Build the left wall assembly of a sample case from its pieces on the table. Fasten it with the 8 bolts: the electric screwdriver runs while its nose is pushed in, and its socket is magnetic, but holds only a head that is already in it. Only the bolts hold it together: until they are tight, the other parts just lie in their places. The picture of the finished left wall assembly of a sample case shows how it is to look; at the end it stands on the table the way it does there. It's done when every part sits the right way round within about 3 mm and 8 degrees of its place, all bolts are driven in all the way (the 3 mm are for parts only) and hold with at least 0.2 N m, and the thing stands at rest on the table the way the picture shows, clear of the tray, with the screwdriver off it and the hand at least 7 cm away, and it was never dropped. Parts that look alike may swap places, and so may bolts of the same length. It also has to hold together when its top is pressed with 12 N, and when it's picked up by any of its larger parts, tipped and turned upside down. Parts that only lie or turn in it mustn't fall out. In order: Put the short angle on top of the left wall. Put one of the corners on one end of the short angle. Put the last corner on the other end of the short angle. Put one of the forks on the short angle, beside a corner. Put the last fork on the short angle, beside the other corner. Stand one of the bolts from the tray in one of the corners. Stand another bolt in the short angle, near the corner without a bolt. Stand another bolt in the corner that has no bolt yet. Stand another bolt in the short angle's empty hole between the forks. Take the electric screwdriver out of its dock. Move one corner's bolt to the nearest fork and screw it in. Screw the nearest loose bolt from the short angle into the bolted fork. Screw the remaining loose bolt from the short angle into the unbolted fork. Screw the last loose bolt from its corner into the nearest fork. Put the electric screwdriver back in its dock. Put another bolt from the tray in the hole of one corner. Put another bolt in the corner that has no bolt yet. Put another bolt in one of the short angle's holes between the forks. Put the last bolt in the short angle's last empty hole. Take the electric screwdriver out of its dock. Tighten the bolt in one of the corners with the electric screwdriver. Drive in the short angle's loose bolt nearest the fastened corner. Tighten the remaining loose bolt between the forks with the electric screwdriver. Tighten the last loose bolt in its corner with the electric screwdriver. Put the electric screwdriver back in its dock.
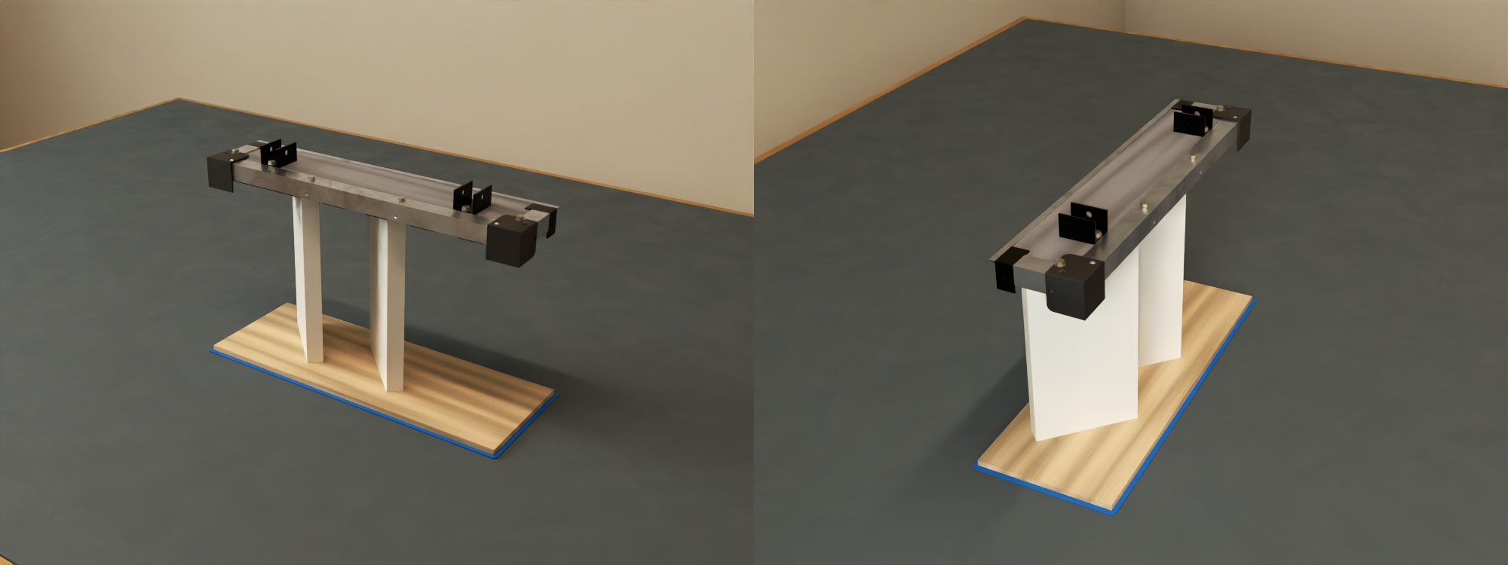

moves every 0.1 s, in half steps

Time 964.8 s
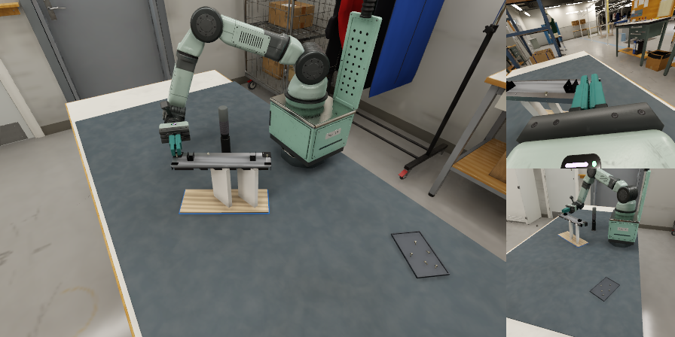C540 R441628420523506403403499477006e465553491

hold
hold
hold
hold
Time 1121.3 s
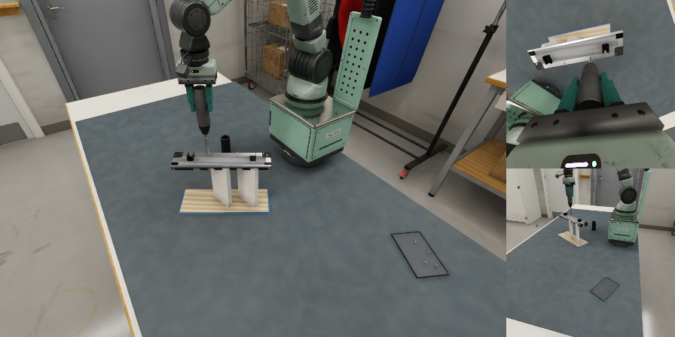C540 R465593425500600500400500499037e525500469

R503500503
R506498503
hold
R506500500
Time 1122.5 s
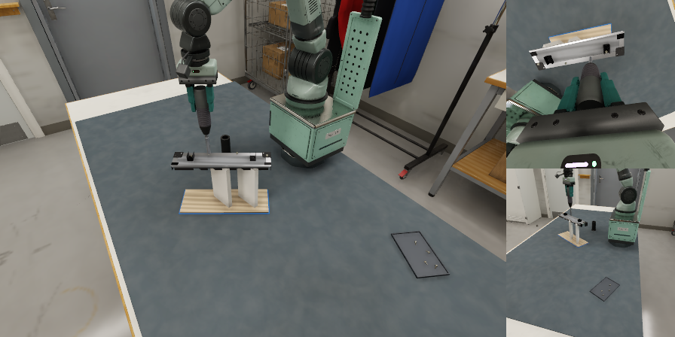C540 R466593424501600501400501499037e525500468

hold
R499498501
R501500501
R503498503
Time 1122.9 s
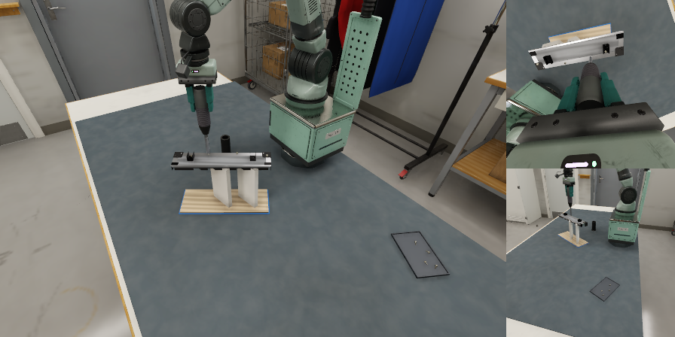C540 R465593424500600501400500499037e525500469

hold
hold
hold
R501500499
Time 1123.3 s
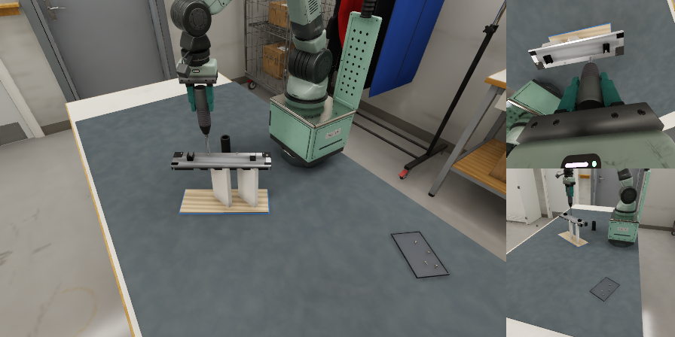C540 R465593425500600500400500499037e525500469

hold
hold
R500500500
Re505502490
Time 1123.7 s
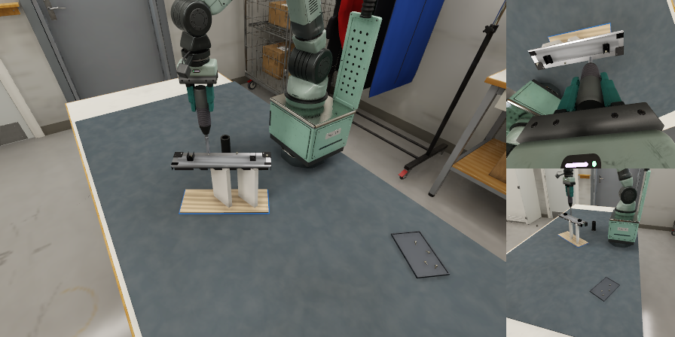C540 R466593425500600501400500499037e525500469

hold
hold
hold
hold
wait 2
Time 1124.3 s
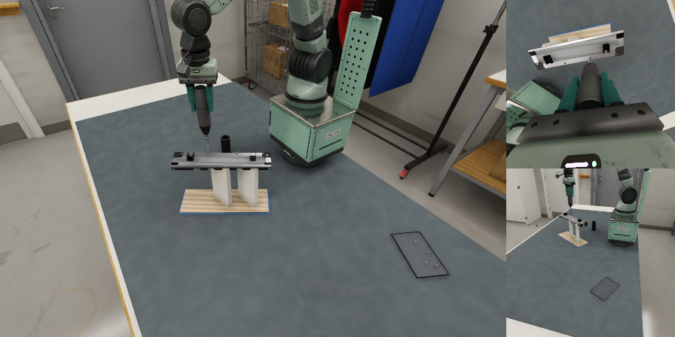C540 R465593425500600501400500499037e526500468

hold
hold
hold
hold
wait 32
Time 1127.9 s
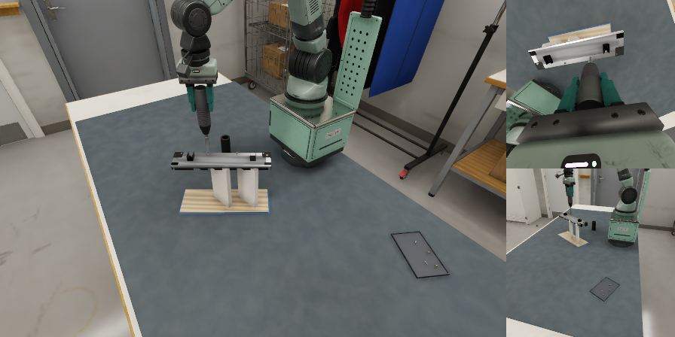C540 R465593425500600501400500499037e526500468

hold
hold
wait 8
R500496500
R500488500
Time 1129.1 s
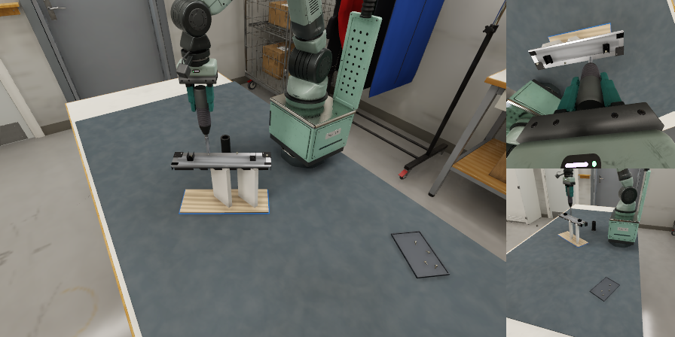C540 R466593425500600501400500499037e526500468

R500480500
R500476500
R500476500
R499482499
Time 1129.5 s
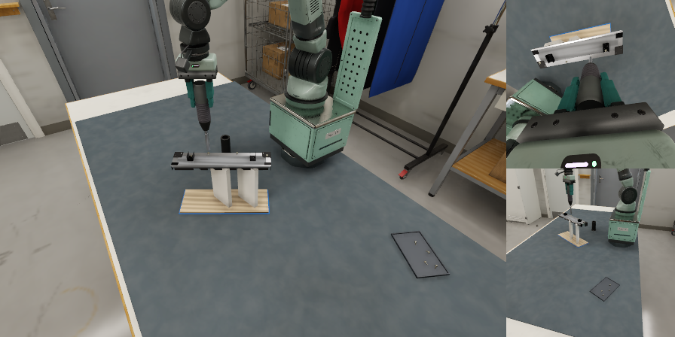C540 R466589425500600501400500499037e527499469

R499488499
hold
hold
R500496500
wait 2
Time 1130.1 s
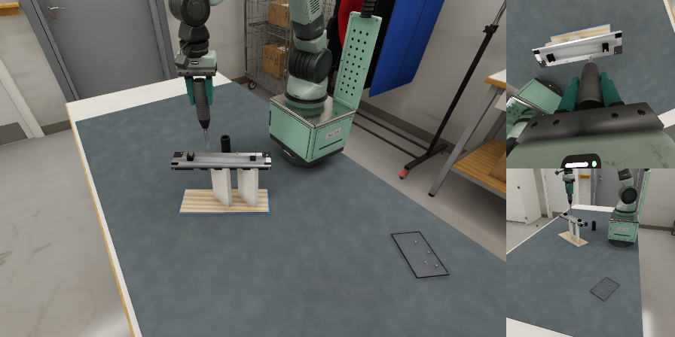C540 R465588425500600501400500499037e527499469

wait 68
R500500500
R499508501
R499516501
R499520501
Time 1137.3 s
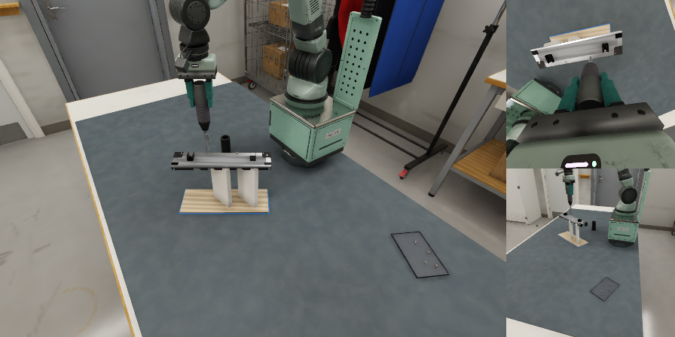C540 R465590425500600500400500499037e526499468

R500516503
R500512503
hold
R500502500
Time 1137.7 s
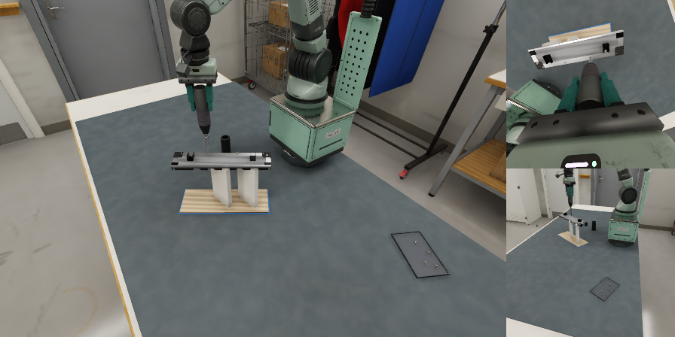C540 R465593425500600500400500499037e526500468

R500498500
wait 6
R500498500
R500500500
hold
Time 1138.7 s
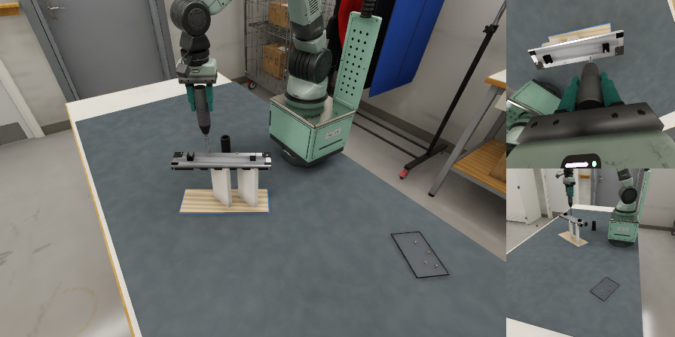C540 R465593425500600501400500499037e526500468

R500500500
R500500500
hold
R501500501
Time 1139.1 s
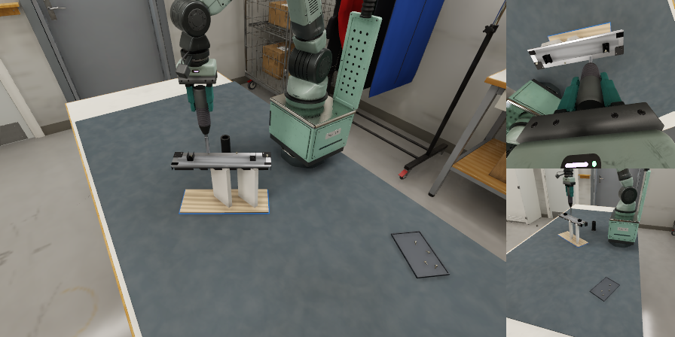C540 R465593425500600501400500499037e526500468

hold
R503500500
R503498497
hold
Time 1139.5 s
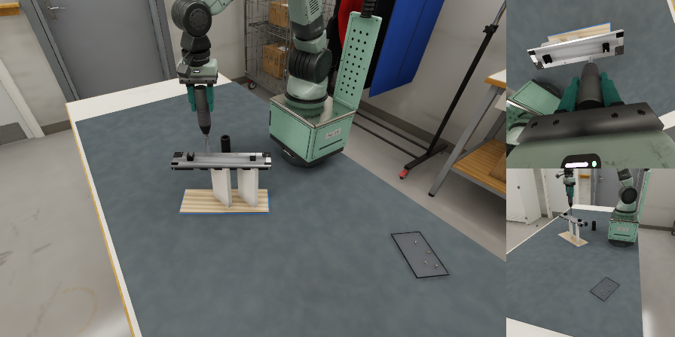C540 R465593425500600501400500499037e526500468

R502498496
R500500494
hold
R499498496
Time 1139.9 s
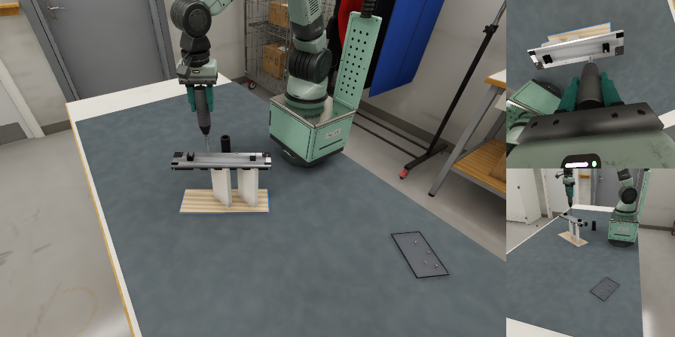C540 R465593425500600502400500499037e526500467

R497498497
R497498500
R497500503
R497498503
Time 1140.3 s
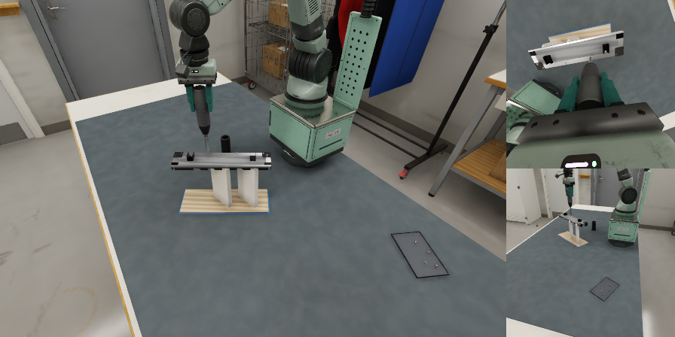C540 R465593425501600501400501499037e525500467

R498498504
hold
R501498504
R501498501
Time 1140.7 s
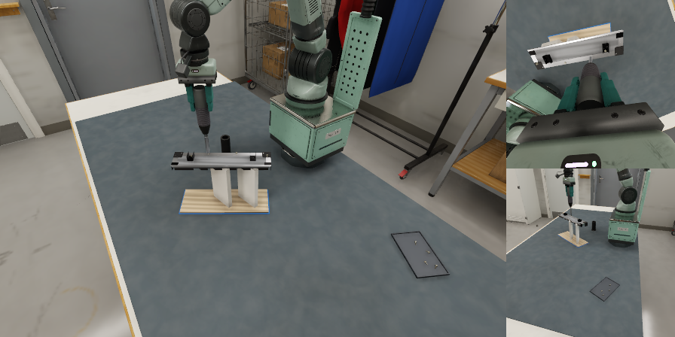C540 R465593425500600500400500499037e525500468

R501498499
R502498496
hold
R501500499
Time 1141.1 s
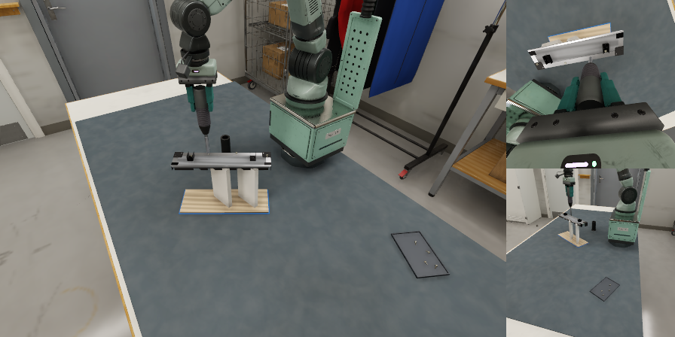C540 R465593425500600501400500499037e526500467

hold
hold
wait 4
Re505500493
hold
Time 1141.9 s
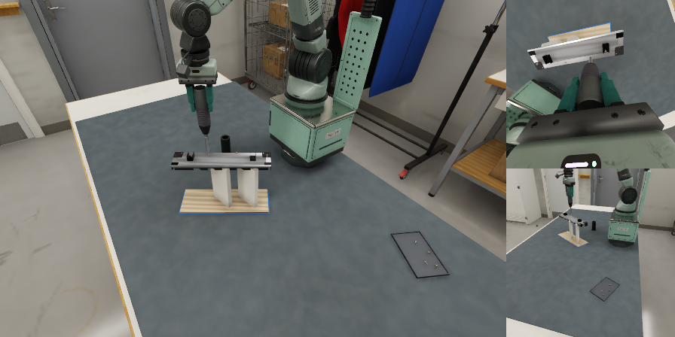C540 R465593425500600501400500499037e526500467

hold
hold
hold
hold
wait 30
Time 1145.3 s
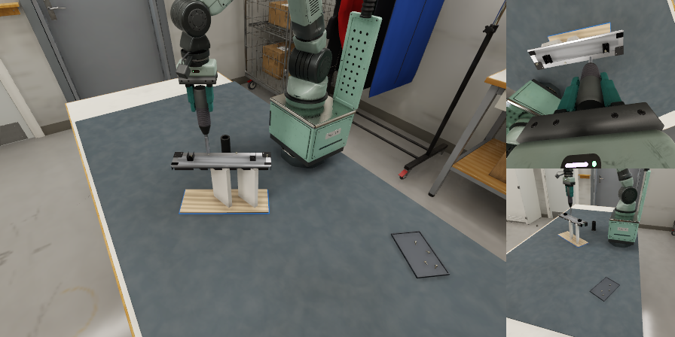C540 R465593425500600501400500499037e526500466

hold
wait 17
R500498500
hold
R500498503
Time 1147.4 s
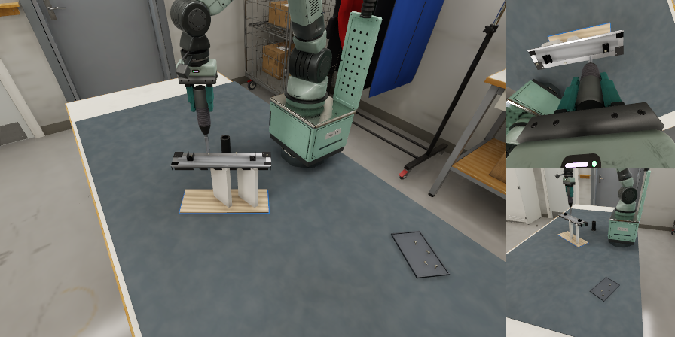C540 R465593425500600501400500499037e526500467

hold
R503498503500494500500
R503498500500488500500
R503498497499484499500
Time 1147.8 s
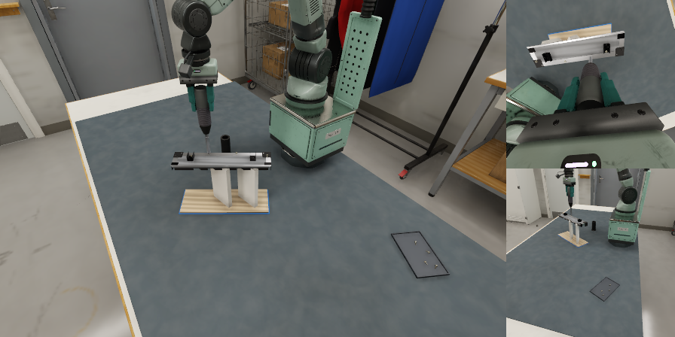C540 R466593425500600501400500494037e527500467

R502498496499484499500
R502498496500486500500
R499500496500486500500
R497500497500486500500
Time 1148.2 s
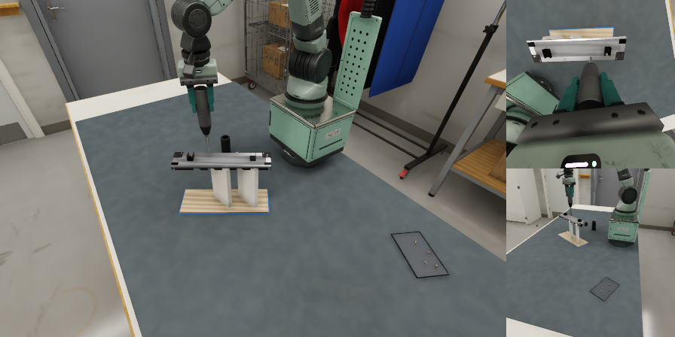C540 R466593424500600500401501483037e526500467

R497500497500486500500
R496500498500484500500
R494498500500484500500
R494498503499486501500
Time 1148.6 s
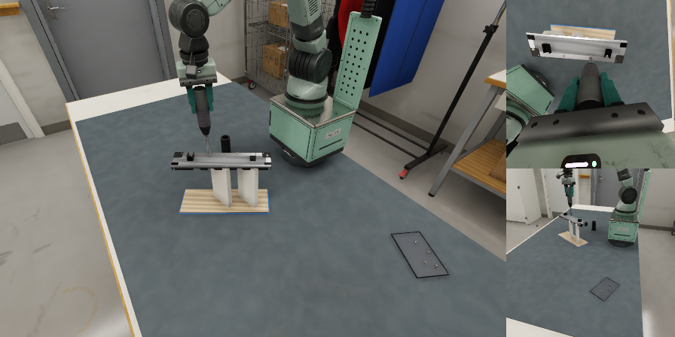C540 R465593424501600501404502472037e525500467

R496498504499486501500
R498498504499486501500
R500498503499486501500
R503498503500486500500
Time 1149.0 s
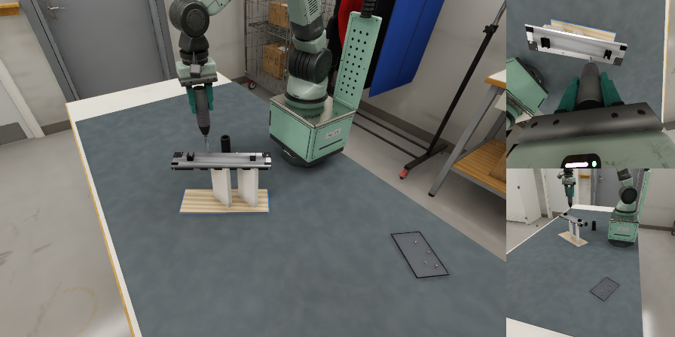C540 R465593425501600500407501463037e525500467

R503498503500488500500
R503498500500492500500
R503500497
hold
